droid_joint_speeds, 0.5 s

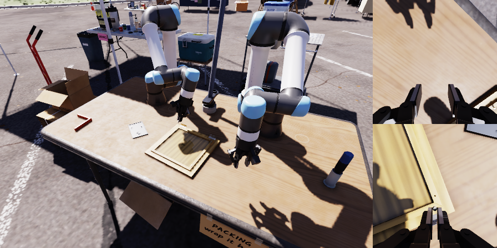R joints 48 4 128 131 108 74, 295 -70 97, 22 -20 -95, -45 -89 8, 6. L joints -9 2 118 120 90 -150, 532 361 151, 0 0 -100, 63 -78 0, 40. Camera 1122 430 773, -70 -39 -60, -47 88 -3

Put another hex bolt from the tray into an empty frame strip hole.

[0.13, 0.16, 0.07, 0.26, 0.13, 0.00, 0.93, 0.00, 0.00, 0.00, 0.00, 0.00, 0.00, 0.53]
